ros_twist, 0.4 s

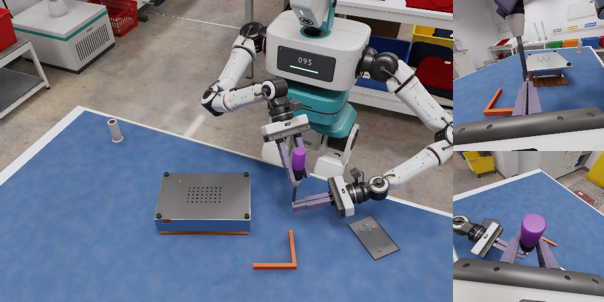R 528 141 266, 45 53 -71, 76 -65 0, 36. L 513 138 107, 54 -82 -20, -83 -55 0, 2. Base. Camera 1268 360 1111, -61 -38 -70, -49 87 -5

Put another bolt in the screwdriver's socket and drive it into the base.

right_twist: {linear: {x: -0.002, y: -0.002, z: -0.017}, angular: {x: 0.00, y: 0.00, z: 0.00}}
right_gripper: {position: 0.000}
left_twist: {linear: {x: 0.000, y: 0.000, z: 0.000}, angular: {x: 0.00, y: 0.00, z: 0.00}}
left_gripper: {position: 0.000}
cmd_vel: {linear: {x: 0.000, y: 0.000}, angular: {z: 0.000}}
